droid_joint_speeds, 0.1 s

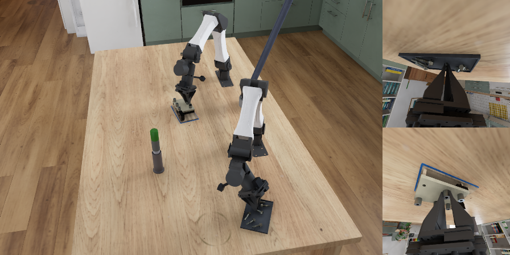R joints 47 13 107 39 89 -3, 313 -28 49, 24 28 -93, -77 64 -1, 14. L joints -63 21 107 35 127 63, 176 682 17, -43 48 -77, -74 -67 0, 4. Camera 510 1535 1064, -11 -79 -60, -99 16 -4

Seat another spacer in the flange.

[0.00, 0.02, 0.00, 0.00, 0.01, -0.03, 0.60, 0.00, 0.00, 0.00, 0.00, 0.00, 0.00, 1.00]
